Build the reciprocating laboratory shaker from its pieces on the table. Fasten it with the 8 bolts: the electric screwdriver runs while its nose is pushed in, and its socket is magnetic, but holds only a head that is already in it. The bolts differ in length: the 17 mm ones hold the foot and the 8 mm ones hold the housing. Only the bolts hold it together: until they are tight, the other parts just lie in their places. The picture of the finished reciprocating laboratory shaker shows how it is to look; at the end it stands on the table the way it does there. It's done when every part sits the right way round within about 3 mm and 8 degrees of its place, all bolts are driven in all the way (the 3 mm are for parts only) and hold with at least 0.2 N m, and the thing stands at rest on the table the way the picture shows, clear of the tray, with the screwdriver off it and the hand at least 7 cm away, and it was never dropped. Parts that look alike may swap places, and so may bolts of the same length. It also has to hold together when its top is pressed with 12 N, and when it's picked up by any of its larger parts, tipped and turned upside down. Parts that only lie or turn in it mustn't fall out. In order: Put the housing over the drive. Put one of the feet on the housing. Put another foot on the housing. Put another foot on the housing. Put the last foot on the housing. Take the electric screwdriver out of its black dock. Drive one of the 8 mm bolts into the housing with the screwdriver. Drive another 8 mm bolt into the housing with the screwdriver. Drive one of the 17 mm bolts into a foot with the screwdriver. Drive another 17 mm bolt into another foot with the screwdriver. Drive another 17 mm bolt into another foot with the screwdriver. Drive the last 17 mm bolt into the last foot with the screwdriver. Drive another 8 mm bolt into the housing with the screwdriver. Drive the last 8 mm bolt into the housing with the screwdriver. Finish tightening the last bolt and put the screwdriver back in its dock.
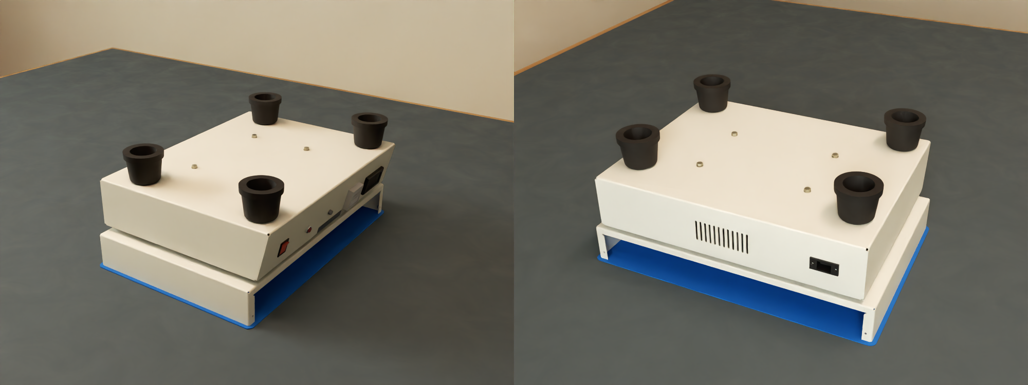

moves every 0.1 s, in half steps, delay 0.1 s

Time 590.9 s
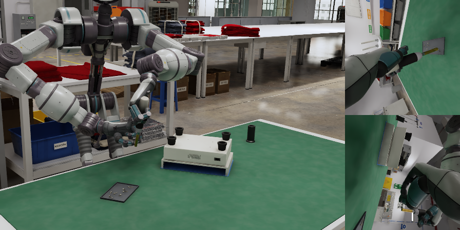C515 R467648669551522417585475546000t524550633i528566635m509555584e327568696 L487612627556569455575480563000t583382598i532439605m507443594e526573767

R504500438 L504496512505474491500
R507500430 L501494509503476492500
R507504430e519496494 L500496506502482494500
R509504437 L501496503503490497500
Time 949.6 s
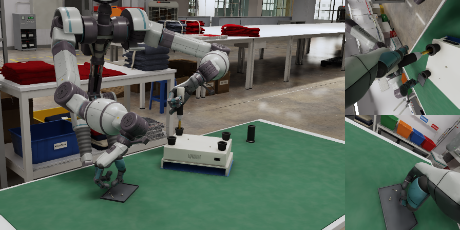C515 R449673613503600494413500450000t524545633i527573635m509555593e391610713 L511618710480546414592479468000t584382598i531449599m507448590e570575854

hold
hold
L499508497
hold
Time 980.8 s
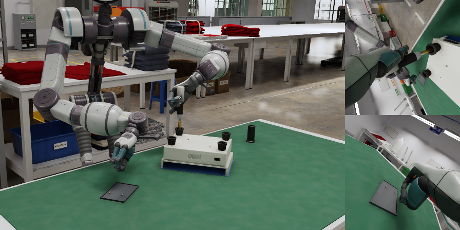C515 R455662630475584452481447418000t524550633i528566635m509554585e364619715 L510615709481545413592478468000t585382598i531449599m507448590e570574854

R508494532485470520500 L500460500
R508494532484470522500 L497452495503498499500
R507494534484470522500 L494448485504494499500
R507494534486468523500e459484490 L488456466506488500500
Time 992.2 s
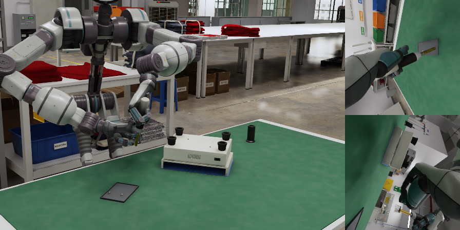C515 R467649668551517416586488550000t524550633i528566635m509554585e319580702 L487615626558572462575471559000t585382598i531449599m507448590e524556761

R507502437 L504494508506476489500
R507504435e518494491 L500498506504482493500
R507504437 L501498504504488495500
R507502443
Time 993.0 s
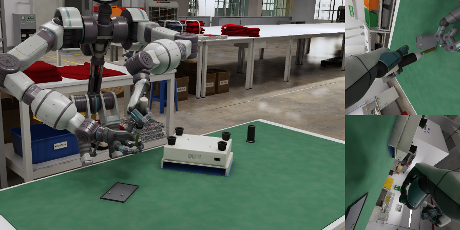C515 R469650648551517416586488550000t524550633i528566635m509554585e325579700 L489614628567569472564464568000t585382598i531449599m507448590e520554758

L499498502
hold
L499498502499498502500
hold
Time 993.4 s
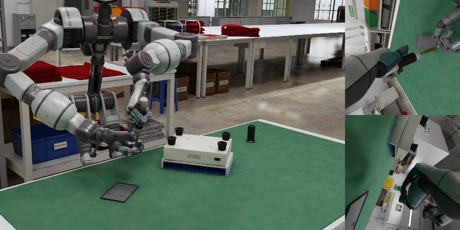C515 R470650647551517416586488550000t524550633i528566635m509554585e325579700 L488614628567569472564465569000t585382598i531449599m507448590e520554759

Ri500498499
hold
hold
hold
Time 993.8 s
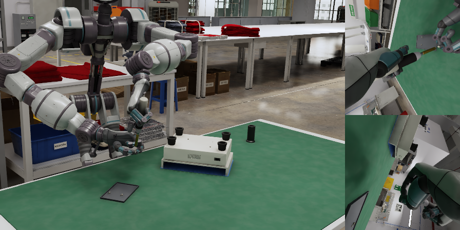C515 R469650647551517416586488550000t524550633i528565635m509554585e325579700 L488614628567569472564465569000t585382598i531449599m507448590e520554759

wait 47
L499500502500500500500
L494510504502494494500
L490518509503490492500
L489516507502492494500
R499498502 L497510503
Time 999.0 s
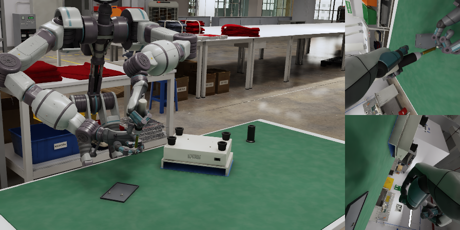C515 R469650647551517416586488550000t524550633i528565635m509554585e325579700 L487617629571566476559462571000t585382598i531449599m507448590e518554757

L499506502500500500500
L501506504
R500500500 L498502506498500499500
L496500507496498499500
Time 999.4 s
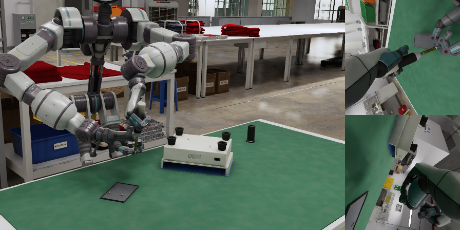C515 R470649647551517416586488550000t524550633i528565635m509554585e325579700 L488618630572565476558462572000t585382598i531449599m507448590e518555757

L494496513495492496500
L494492517494490494500
L491490514491504495500
L486492510488520498500
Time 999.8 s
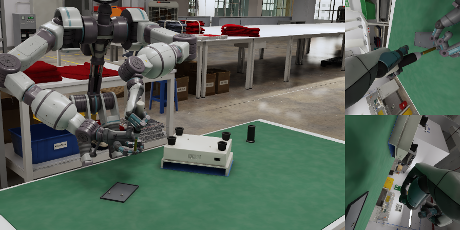C515 R469649647551517416586488550000t524550633i528565635m509554585e325579700 L486617632575561474555463575000t585382598i531449599m507448590e520555758

L484492509484528499500e543500529
L483490513482524496500
L485488520484508492500
L490490524486492491500
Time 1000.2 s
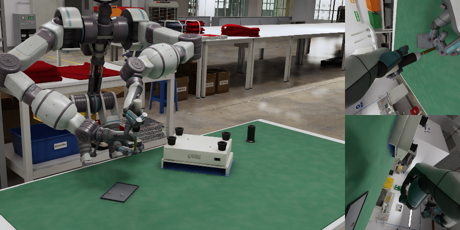C515 R470649647551517416586488550000t524550633i528565635m509554585e325579700 L483615633572555458565469570000t585382598i531449599m507448590e527555764

L492492516491488495500
L497494508497494497500
L499496502
L499494502500500500500
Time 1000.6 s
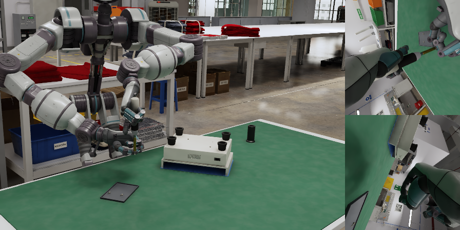C515 R469649647551517416586488550000t524550633i528565635m509554585e325579700 L482614636576550459560471575000t585382598i531449599m507448590e527556764

L497490503498500499500
L494486504
L497482503498500499500
L497478501
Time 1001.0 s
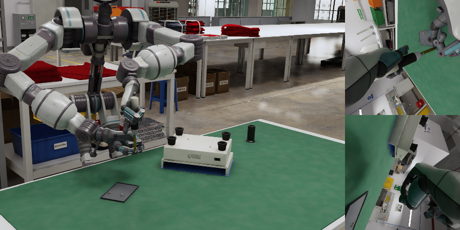C515 R470649647551517416586488550000t524550633i528566635m509554585e325579700 L482612637577548458559471575000t585382598i531449599m507448590e527556764

L497472501
L498468499
L498470499
R500500500 L498478499e501482498
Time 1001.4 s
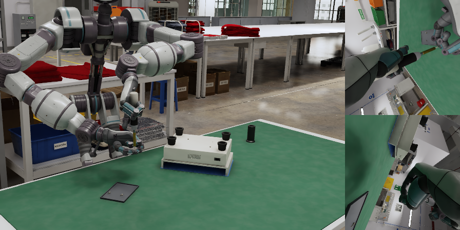C515 R470649647551517416586488550000t524550633i528565635m509554585e325579700 L482606637577548458559471575000t585382598i531449599m507448590e527553764

L500486500
L500494500500500500500
hold
hold
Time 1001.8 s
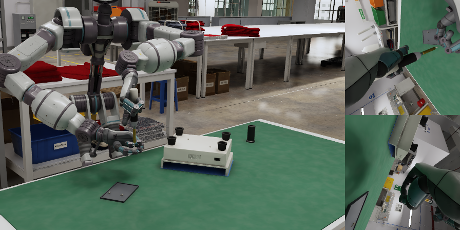C515 R470650647551517416586488550000t524550633i528565635m509554585e325579700 L481605636577547457559471575000t585382598i531449599m507448590e527551764

hold
hold
hold
hold
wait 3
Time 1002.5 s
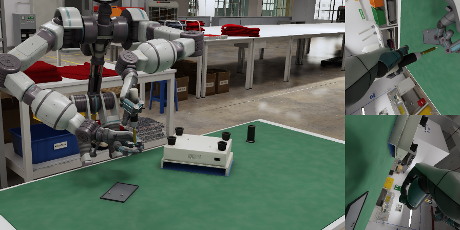C515 R470650647551517416586488550000t524550633i528565635m509554585e325579700 L481605636577547457559471575000t585382598i531449599m507448590e527551764

hold
hold
hold
hold
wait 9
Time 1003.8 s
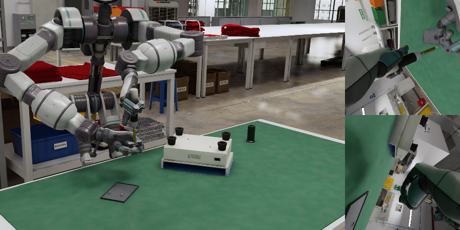C515 R470650647551517416586488550000t524550633i528565635m509554585e325579700 L481605636577547457559471575000t585382598i531449599m507448590e527551764

hold
hold
hold
hold
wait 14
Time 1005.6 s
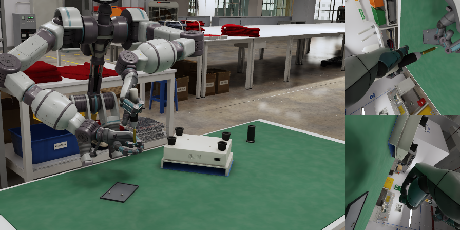C515 R470650647551517416586488550000t524550633i528565635m509554585e325579700 L481605636577547457559471575000t585382598i531449599m507448590e527551764

hold
hold
hold
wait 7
R499500504 L500494500
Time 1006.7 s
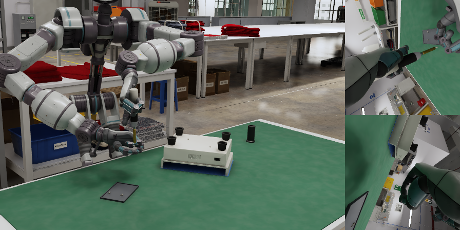C515 R470650647551517416586488550000t524550633i528565635m509554585e325579700 L481605636577547457559471575000t585382598i531449599m507448590e527551764

R496500507 L500484500
R492502512503502499500 L501470503
R488506511507506498500 L506456506
R487510506512512496500 L517450512499498502500
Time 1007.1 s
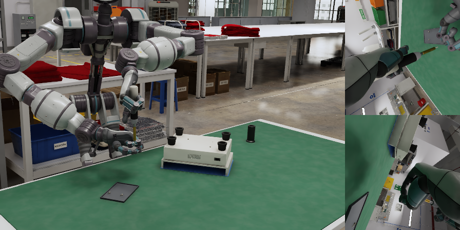C515 R468651649549519415587485547000t524550633i528565635m509554585e323580700 L482598637577547457559471575000t585382598i531449599m507448590e528549764

R488510498518516491500e499508504 L535454522e530472523
R491510490523520489500 L552472534501496503500
R493510483525524489500 L569488545499494502500
R494512479525526489500 L579502552499494502500e560500554
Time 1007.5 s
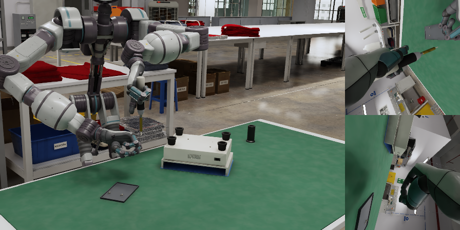C515 R465653646538530413591473530000t524550633i528565635m509554585e324582701 L493594645578547459557473577000t585382598i531449599m507448590e536546771

R495512477525528487500 L584508556499492502500
R495510477526528486500 L586508557499492502500
R495508477525526487500e518504498 L584510558499492502500e554502565
R496508475527526488500 L584508558500492500500
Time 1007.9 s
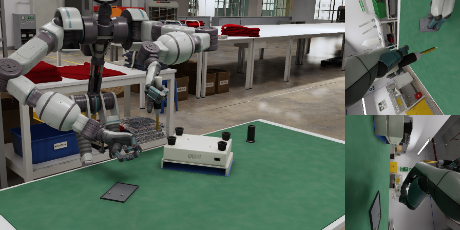C515 R464656641525543413592461507000t524550633i528565635m509554585e326585701 L511596656580547462553474581000t585382598i531449599m507448590e549547784

R494506475527526488500 L584506556500492500500
R493510477527528488500 L586510557e548504571
R496508475525528487500 L588510557499494502500
R496506473525526487500 L588508559499492502500e544500576
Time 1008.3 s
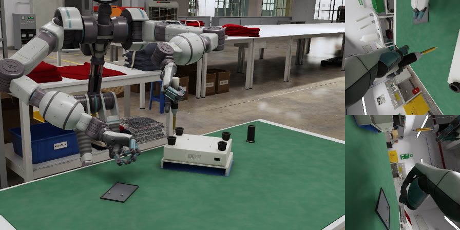C515 R462658636514558420587454481000t524550633i528565635m509554585e329585701 L529598668581547465550475583000t585382598i531449599m507448590e559548799

R494510473525526487500 L587514561499492502500
R494508473525526487500 L586508559499492502500e538500576
R494510475527526488500e522498493 L587510561499492502500
R492510474527526488500 L588510559499492502500
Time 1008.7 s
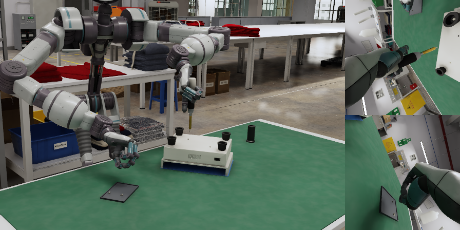C515 R461661632507570429579453460000t524550633i528565635m509554585e333586700 L544600679583547469546476585000t585382598i531449599m507448590e566548815

R493506470525528487500 L586510559499492502500e527500577
R493510472527528488500 L586512559500492500500
R493508472527526488500 L586510559500494500500
R491506470525526487500 L588508557499494502500e518498578
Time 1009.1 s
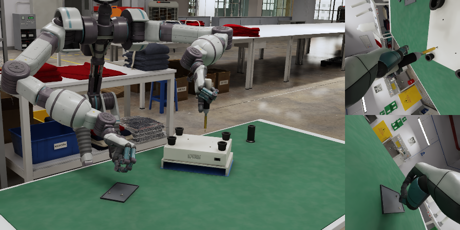C515 R459664626501582443565456438000t524550633i528565635m509554585e337586699 L562602692584546473542476588000t585382598i531449599m507448590e571549831

R493508472525526487500 L588510557499492502500
R493510472525526487500 L583510554499492502500
R493512472527526488500e523494493 L573510548499494502500e509500560
R493512472527526488500 L559508539499496502500
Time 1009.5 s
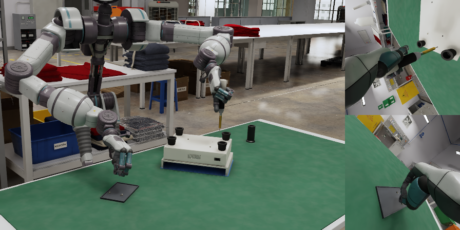C515 R458667622500592460548465420000t524550633i528565635m509554585e341586698 L579605703585547476538477590000t585382598i531449599m507448590e574550845

R491510471527526488500 L541502529
R488514473527526488500 L523500518499498502500
R489512471525526487500
R489510471525526487500
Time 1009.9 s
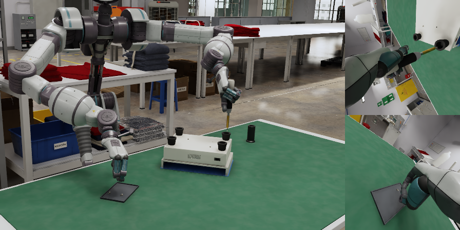C515 R456669616502597478529478407000t524550633i528565635m509554585e345586697 L585605707585547477536478591000t585382598i531449599m507448590e574550851

R489512471525526487500
R489512471525524489500e527496496 L500498500
R489512475522522491500
R492506480518518491500
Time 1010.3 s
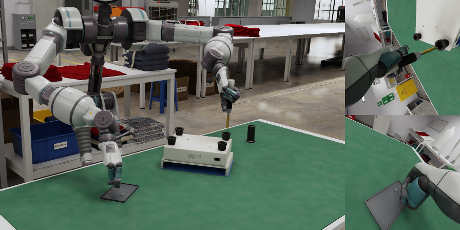C515 R454672611508600495512494401000t524550633i528565635m509554585e350586697 L585605707585547477536478591000t585382598i531449599m507448590e574549851

R495506490513514494500
R496502492508508496500
hold
hold
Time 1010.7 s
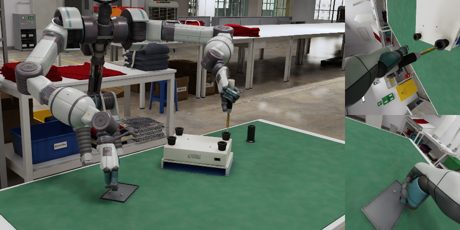C515 R453673610511599501505500400000t524550633i528565635m509554585e352587697 L585605707585547477536478591000t585382598i531449599m507448590e574549850

hold
hold
hold
hold
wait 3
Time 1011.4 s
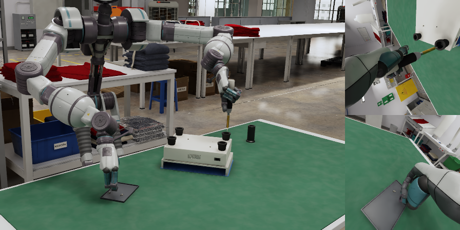C515 R453673610511599501505500400000t524550633i528565635m509554585e352587697 L585605707585547477536478591000t585382598i531449599m507448590e574549850

hold
hold
hold
hold
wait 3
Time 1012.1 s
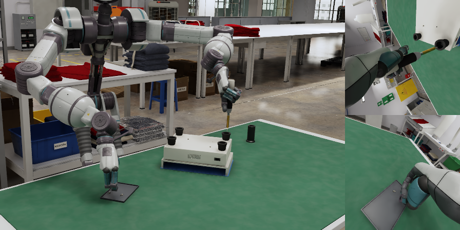C515 R453673610511599501505500400000t524550633i528565635m509554585e352587697 L585605707585547477536478591000t585382598i531449599m507448590e574549851

hold
hold
hold
hold
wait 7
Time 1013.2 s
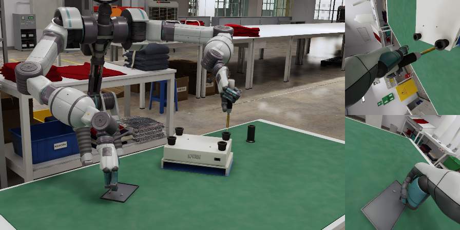C515 R453673610511599501505500400000t524550633i528565635m509554585e352587697 L585605707585547477536478591000t585382598i531449599m507448590e574549850

hold
hold
hold
hold
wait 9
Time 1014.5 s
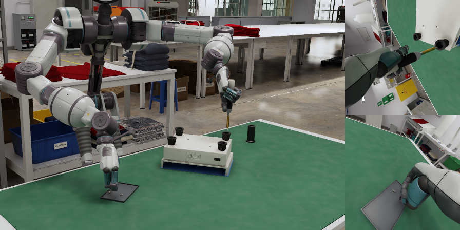C515 R453673610511599501505500400000t524550633i528565635m509554585e352587697 L585605707585547477536478591000t585382598i531449599m507448590e574549850

hold
hold
hold
hold
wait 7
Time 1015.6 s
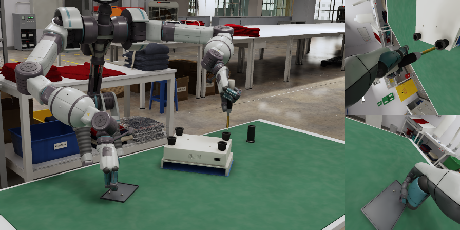C515 R453673610511599501505500400000t524550633i528565635m509554585e352587697 L585605707585547477536478591000t585382598i531449599m507448590e574549850

hold
hold
hold
hold
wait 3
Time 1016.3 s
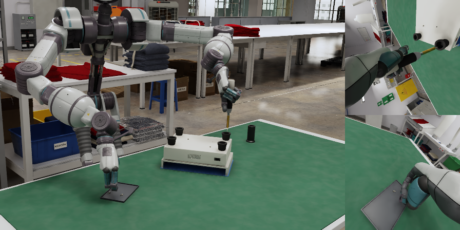C515 R453673610511599501505500400000t524550633i528565635m509554585e352587697 L585605707585547477536478591000t585382598i531449599m507448590e574549850

hold
hold
hold
hold
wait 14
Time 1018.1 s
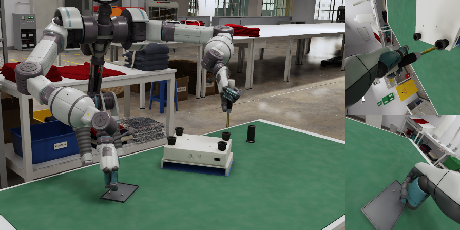C515 R453673610511599501505500400000t524550633i528565635m509554585e352587697 L585605707585547477536478591000t585382598i531449599m507448590e574549850

hold
hold
hold
hold
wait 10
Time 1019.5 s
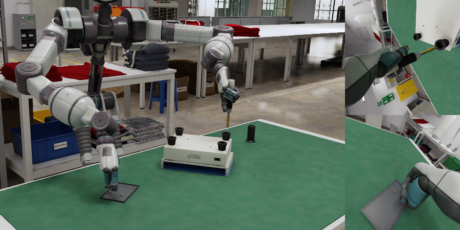C515 R453673610511599501505500400000t524550633i528565635m509554585e352587697 L585605707585547477536478591000t585382598i531449599m507448590e574549850

hold
hold
hold
hold
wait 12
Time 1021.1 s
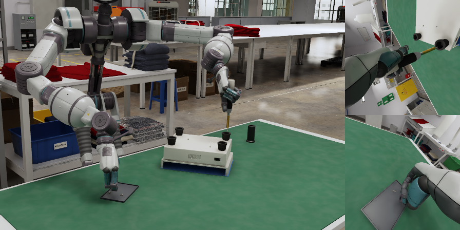C515 R453673610511599501505500400000t524550633i528565635m509554585e352587697 L585605707585547477536478591000t585382598i531449599m507448590e574549850

hold
hold
hold
hold
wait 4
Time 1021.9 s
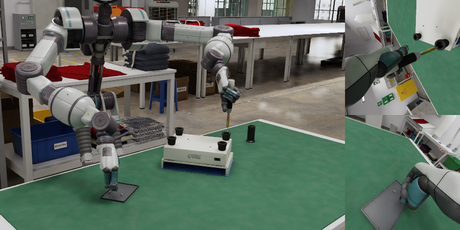C515 R453673610511599501505500400000t524550633i528565635m509554585e352587697 L585605707585547477536478591000t585382598i531449599m507448590e574549850

hold
hold
hold
hold
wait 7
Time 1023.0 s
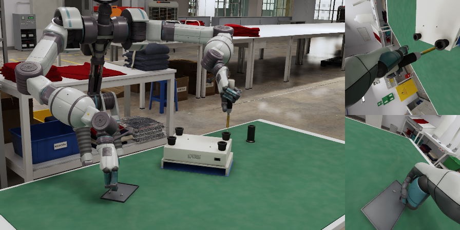C515 R453673610511599501505500400000t524550633i528565635m509554585e352587697 L585605707585547477536478591000t585382598i531449599m507448590e574549850

hold
hold
hold
hold
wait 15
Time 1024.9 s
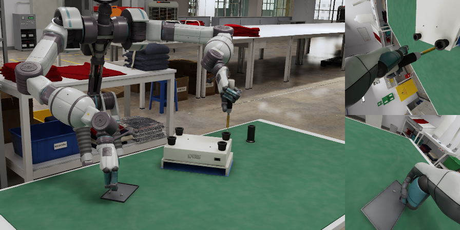C515 R453673610511599501505500400000t524550633i528565635m509554585e352587697 L585605707585547477536478591000t585382598i531449599m507448590e574549850

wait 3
R502502501t500501499i500499499m500500501 L498502499
R508506501500502500500t500498500i500502500m500500503 L498506499
R514512503500506500500t500495500i499506500m500501505 L496512501
R520516503500508500500t500494501i499507501m500501505 L496518501
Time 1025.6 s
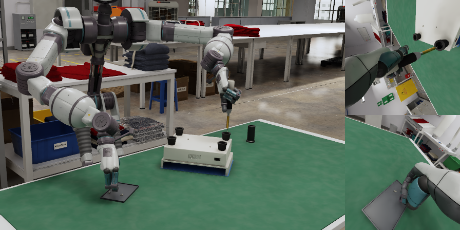C515 R455674610511599500503500400000t524548633i528567635m509554587e354587697 L585607707585547477536478591000t585382598i531449599m507448590e574550850

R520518503499508502500i499505500m500500503 L495524503
R518516502m500500503 L499526502
R510514501500504500500 L499520502
R504514499 L497514501
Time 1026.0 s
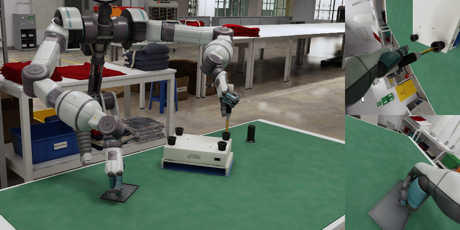C515 R458678610510599500499500400000t524544633i527572635m509555592e359590698 L585612707585547477536478591000t585382598i531449599m507448590e574552850

R500514500m500500501 L496508501
R500512500
R500510500 L500502500e501494498
R500506500
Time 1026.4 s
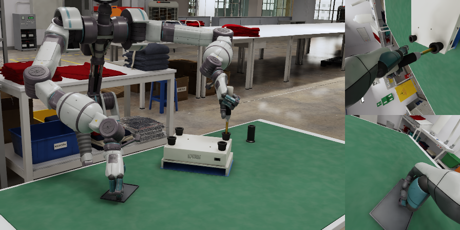C515 R458680610511599500499500400000t524544633i527572635m509555593e360591698 L584613707585547477536478591000t585382598i531449599m507448590e574553850

R499506502 L499504502
hold
hold
Ri500500501
